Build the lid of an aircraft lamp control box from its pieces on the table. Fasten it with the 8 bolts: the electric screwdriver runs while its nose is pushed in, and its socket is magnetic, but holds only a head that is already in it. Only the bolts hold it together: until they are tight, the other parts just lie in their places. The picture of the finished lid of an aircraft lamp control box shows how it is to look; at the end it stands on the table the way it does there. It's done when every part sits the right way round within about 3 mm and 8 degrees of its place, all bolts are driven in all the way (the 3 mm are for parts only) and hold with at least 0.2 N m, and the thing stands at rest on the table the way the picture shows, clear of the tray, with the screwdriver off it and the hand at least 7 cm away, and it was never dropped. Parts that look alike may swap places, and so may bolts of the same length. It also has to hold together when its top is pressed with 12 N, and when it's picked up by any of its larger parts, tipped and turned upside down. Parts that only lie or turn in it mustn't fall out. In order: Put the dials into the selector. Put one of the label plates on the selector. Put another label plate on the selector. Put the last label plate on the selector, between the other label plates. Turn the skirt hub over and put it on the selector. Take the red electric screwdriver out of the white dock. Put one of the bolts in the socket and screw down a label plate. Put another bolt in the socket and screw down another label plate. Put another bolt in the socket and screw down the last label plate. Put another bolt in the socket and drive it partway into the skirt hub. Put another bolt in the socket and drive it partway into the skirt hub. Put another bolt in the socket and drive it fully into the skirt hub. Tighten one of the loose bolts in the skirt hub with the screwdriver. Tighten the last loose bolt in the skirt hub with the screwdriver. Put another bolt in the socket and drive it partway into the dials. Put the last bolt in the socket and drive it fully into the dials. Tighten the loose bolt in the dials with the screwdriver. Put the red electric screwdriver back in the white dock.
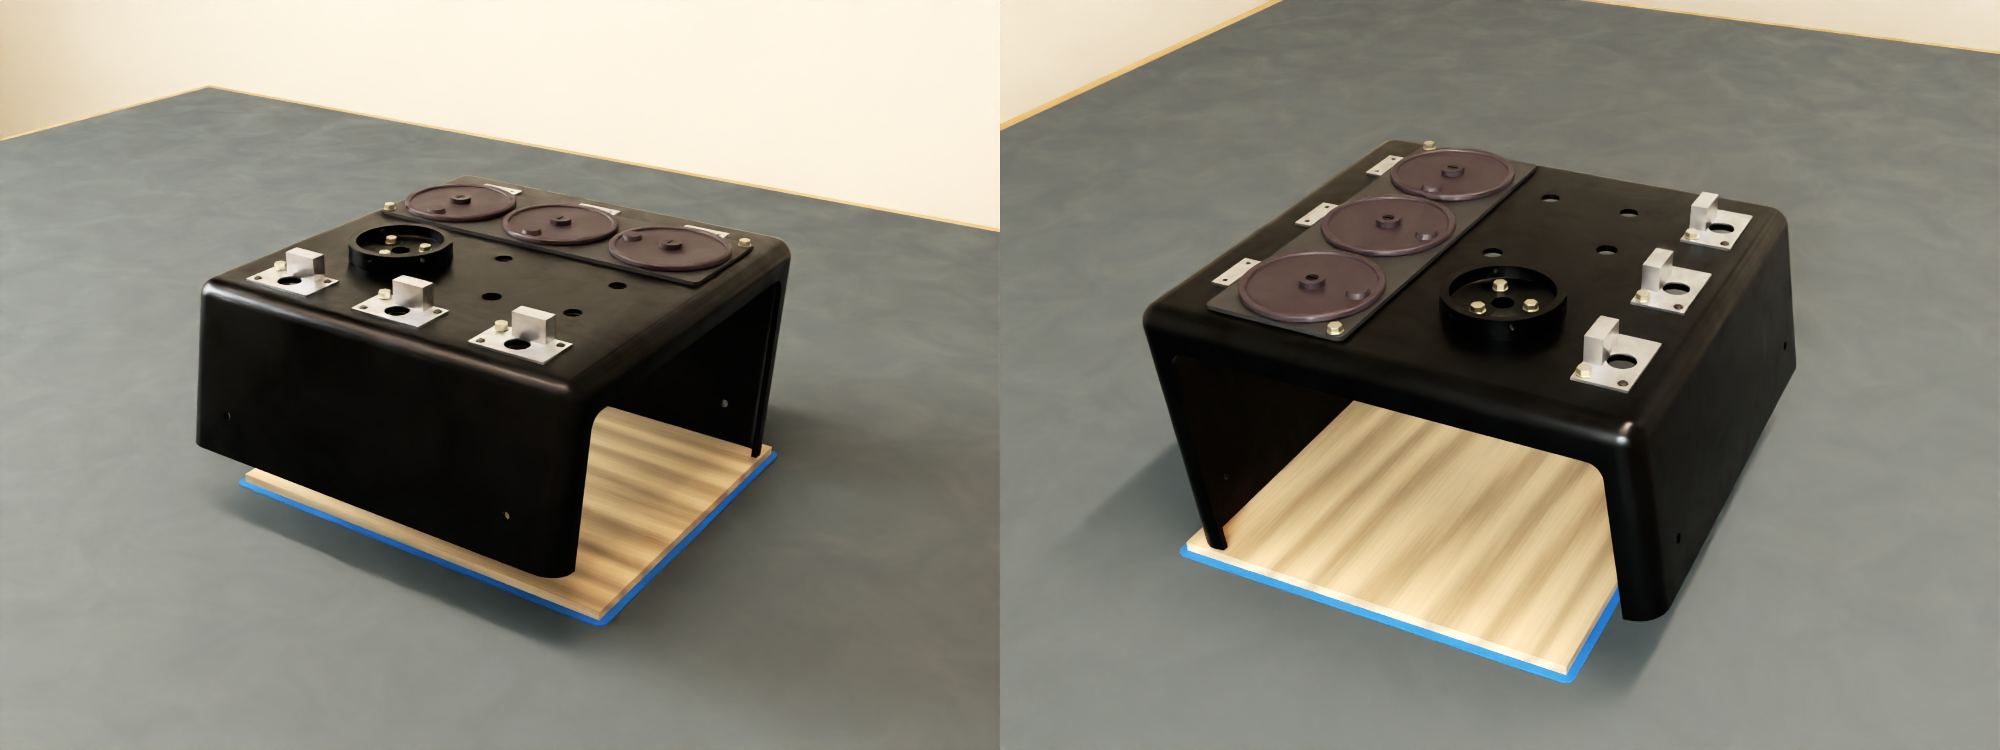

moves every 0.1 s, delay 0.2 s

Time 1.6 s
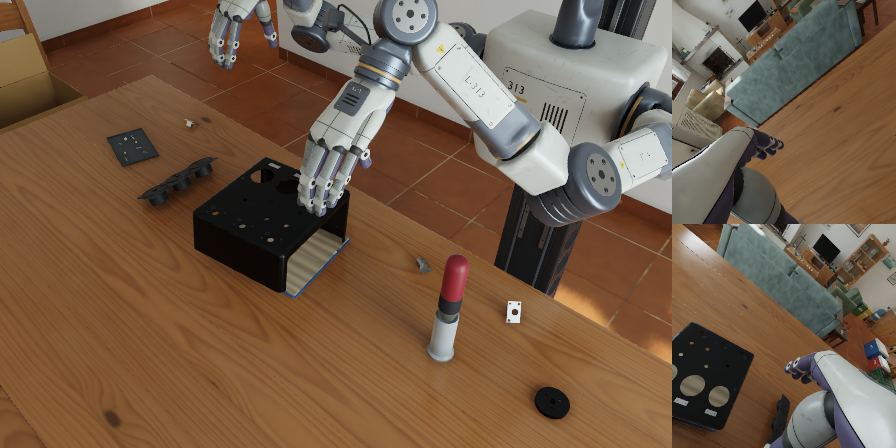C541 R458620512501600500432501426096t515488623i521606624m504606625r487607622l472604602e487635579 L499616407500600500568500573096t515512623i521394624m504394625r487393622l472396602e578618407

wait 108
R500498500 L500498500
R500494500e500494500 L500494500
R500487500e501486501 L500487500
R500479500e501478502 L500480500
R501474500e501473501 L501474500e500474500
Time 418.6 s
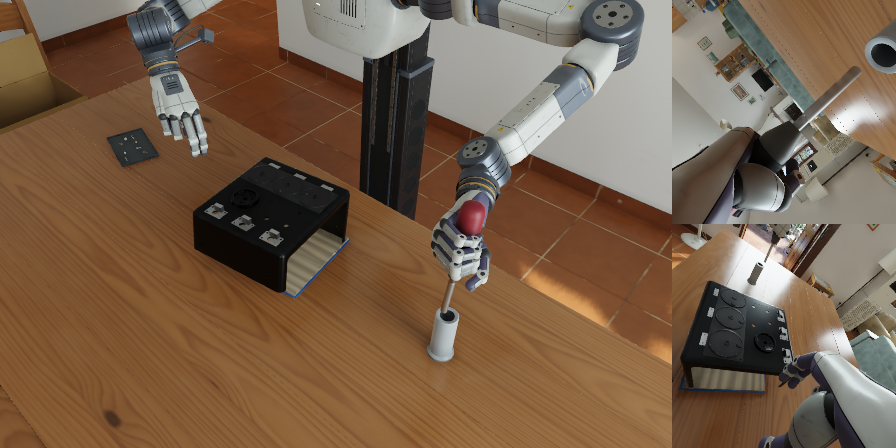C541 R425661499502600501545500411067t515506625i524588625m506588625r490540566l479539560e395635595 L550648389530509405595484529000t534444606i520464574m505464574r491469572l479471571e615600489

Li500494478
Lr500490475
Lt500485491
Ll500488473
hold
hold
Lt501486492
hold
hold
hold
Lt500486493
Lr499490475
hold
hold
hold
Ll499488473
hold
hold
Lm501493477l499489474
hold
hold
hold
Lt499485492
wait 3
Lm500493476
hold
hold
Lt500485491
L500490501l498489474
L501476500
L501474500
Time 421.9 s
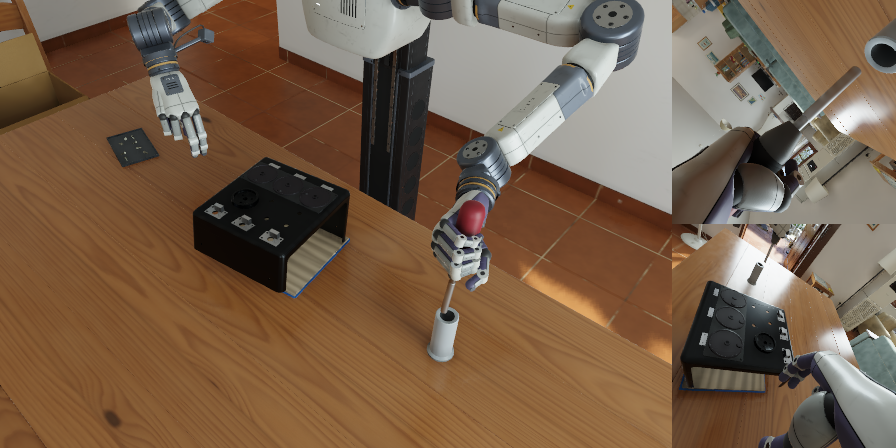C541 R425661499502600501545500411067t515506625i524588625m506588625r490540566l479539560e395635595 L550648389530509405595484529000t534444607i520464574m505464574r491469572l479471571e615600488

L501485501
L499496501l499488474
hold
hold
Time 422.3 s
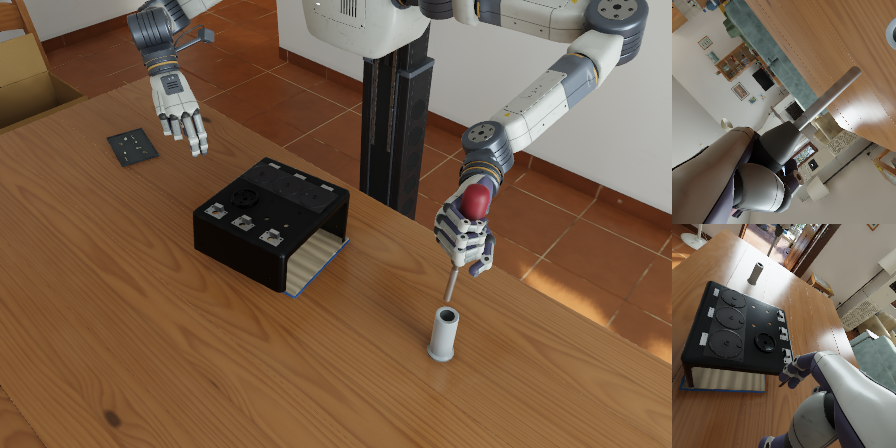C541 R425661499502600500545499411067t515506625i524588625m506588625r490540566l479539560e395635595 L550640390530509405595484529000t534444607i520464574m505464574r491469572l479471571e616599491

hold
hold
B500493500
Lt501486492 B500479500
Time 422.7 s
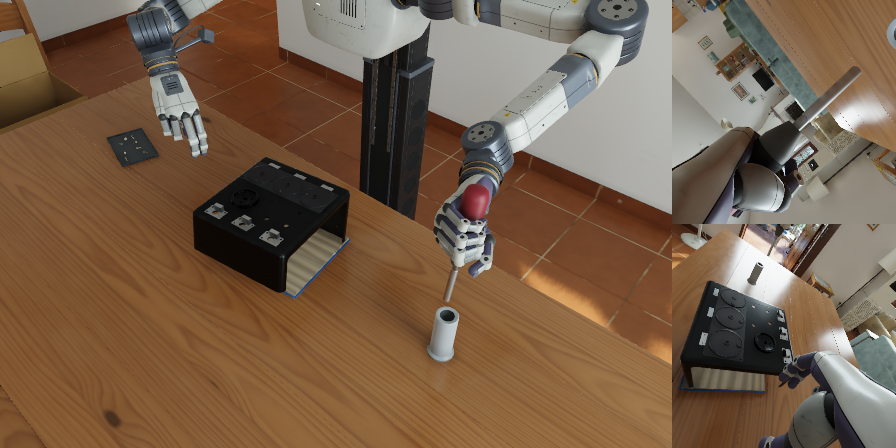C541 R425661499502600501545500411067t515506625i524588625m506588625r490540566l479539560e395635595 L550640389530509405595484529000t534444607i520464574m505464574r491469572l479471571e616599491

L499498502501500500500 B499467500
L496495505i500494478 B499464500
Lt500486493m500493476 B500472500
B500487500
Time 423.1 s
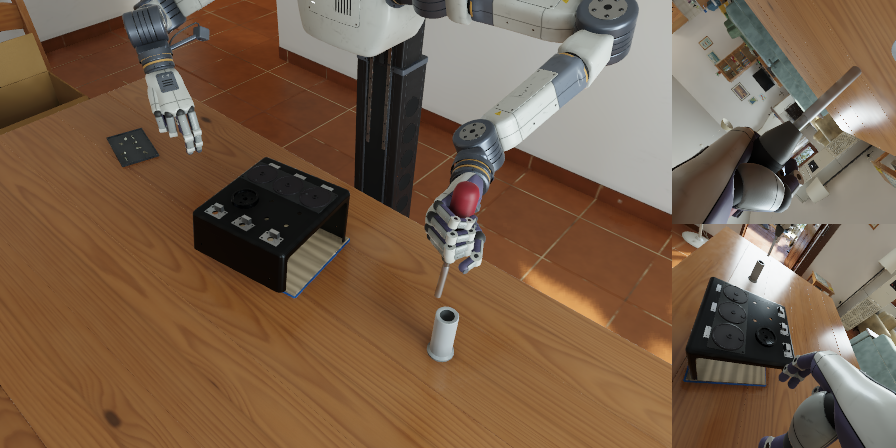C541 R421661503502600501545500411067t515506625i524588625m506588625r490540566l479539560e389635600 L545641394530510405595485529000t535444607i520464574m505464574r491469572l479471571e611599496

hold
hold
hold
hold
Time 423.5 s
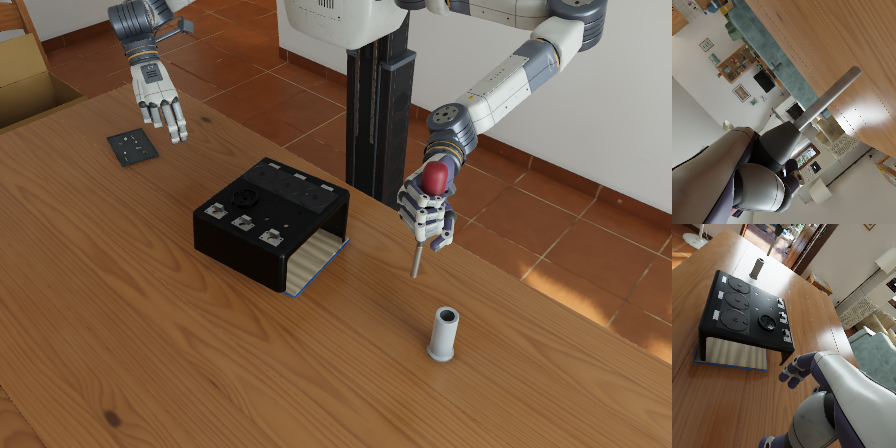C541 R414661510502600500545499411067t515506625i524588625m506588625r490540566l479539560e384635606 L538640400530509405594484529000t535445607i520464574m505464574r491469572l479471571e605599501

hold
hold
hold
Lt500485491
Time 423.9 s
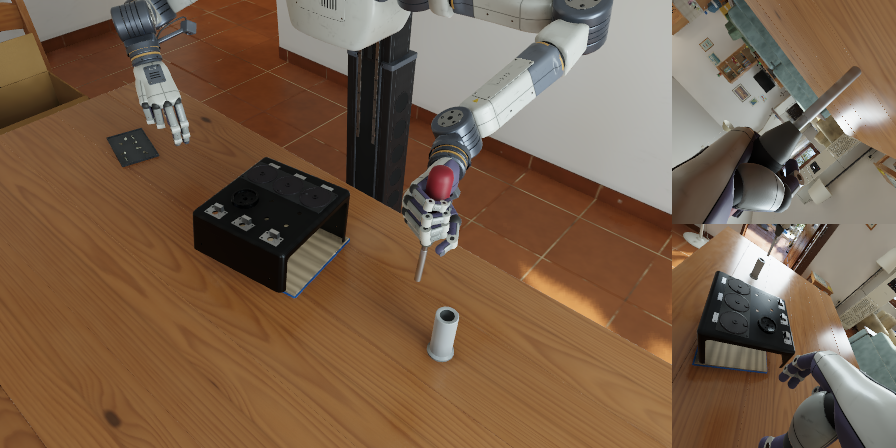C541 R414661509502600500545499411067t515506625i524588625m506588625r490540566l479539560e384635605 L539640400530509405595484529000t535445608i520464574m505464574r491469572l479471571e606599501

hold
hold
hold
hold
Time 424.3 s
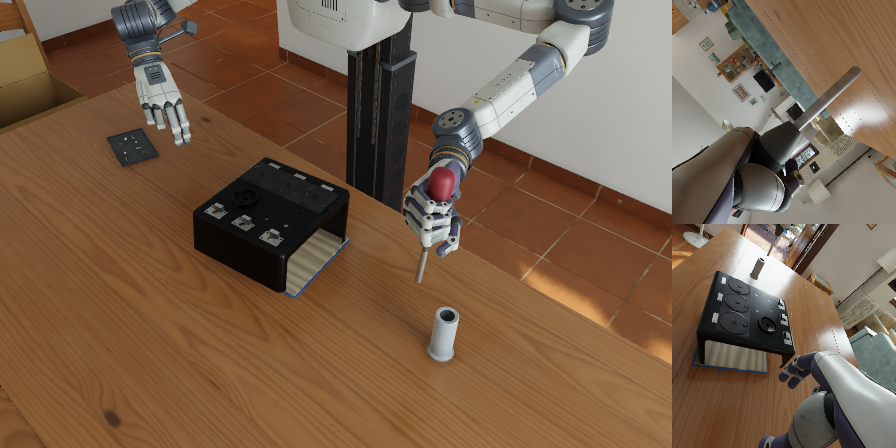C541 R415661509502600501545500411067t515506625i524588625m506588625r490540566l479539560e384635605 L539640399530509405595484529000t534444607i520464574m505464574r491469572l479471571e606599501

hold
Lt499486492
Ri499501501m500499500
Rt499495500i497506501m499486496
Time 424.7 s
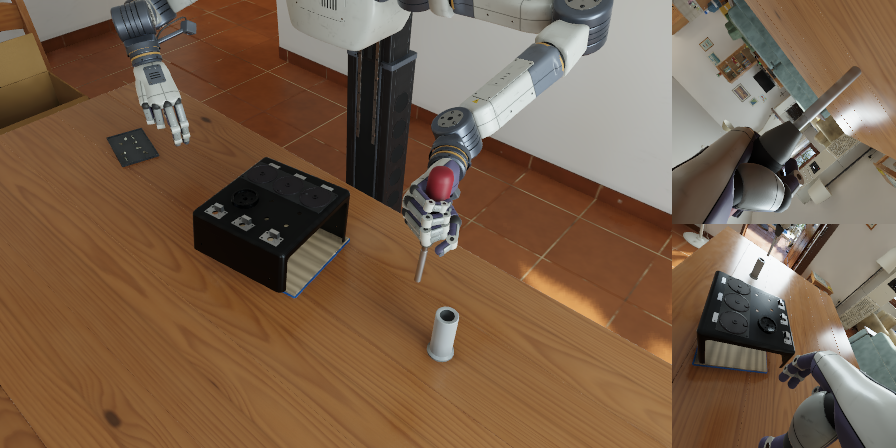C541 R415661509502600501545500411067t515506625i524588625m506588625r490540566l479539560e384635605 L539640400530509405595484529000t534444607i520464574m505464574r491469572l479471571e606599501

Rt499489500i494512500m499468481
Rt500485499i494513499m500460459
Rt500487498i494511497m501472456 Lt500486493
Rt501493498
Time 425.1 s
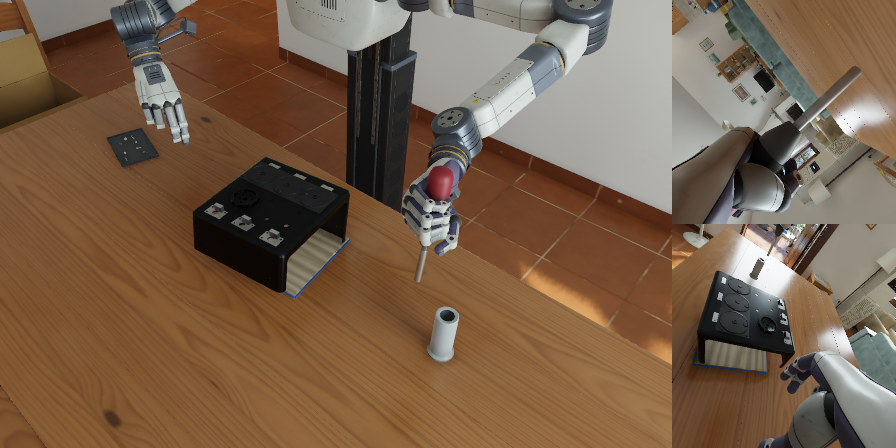C541 R415661509502600501545500411068t515501625i521595626m505572619r490540566l479539560e384635605 L539640400530509405595484529000t534444606i520464574m505464574r491469572l479471571e606599501

Ri498503499
Rm500499496
Rt500499500
Rm500500499
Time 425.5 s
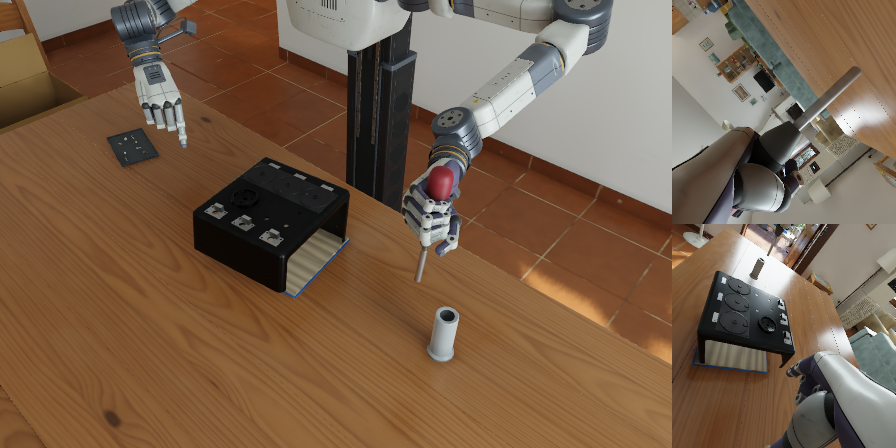C541 R415661509502600501545500411070t515489623i515603625m506544576r490540566l479539560e384635605 L539640400530509405595484529000t534444607i520464574m505464574r491469572l479471571e606599501

hold
hold
hold
hold
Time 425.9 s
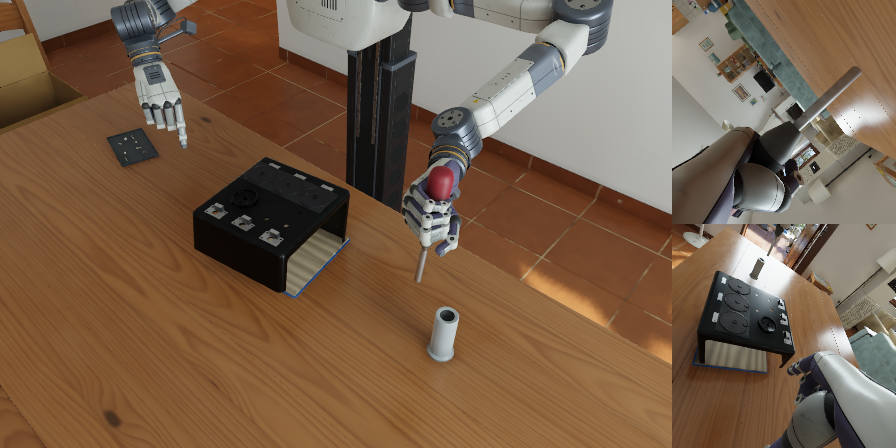C541 R415661509502600501545500411072t515488623i515606624m506543574r490540566l479539560e384635605 L539640400530509405595484529000t534445607i520464574m505464574r491469572l479471571e606599501

Rt500505501i500496501 Lt501485492
R497502504t500512502i500489502
R492505508t500513501i500486501
R484509515500501500500t500512498i500486495 Lt500485491
R477513522500502500500t500510493i500489490
R471518529500503500500t500512485i501488483
R467521533500503500500t501510485i501490487
